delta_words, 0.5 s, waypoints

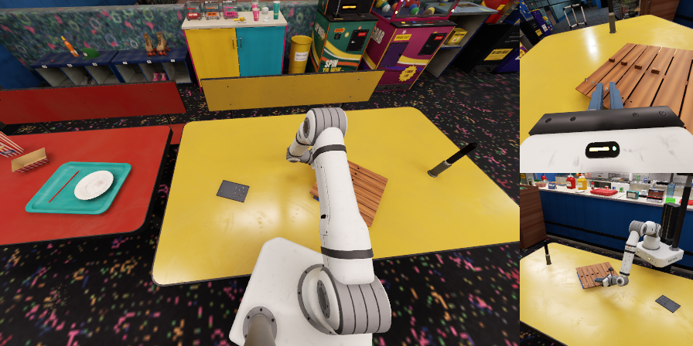R 375 711 573, 94 33 6, 4 7 -100, 11. Base. Head 22 55. Camera 785, 0 82 57, 100 0 0

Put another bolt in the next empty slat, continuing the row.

R left 135 up 25 near 32 tipaway 24 cw 12 tipleft 20 B500500500 E500500
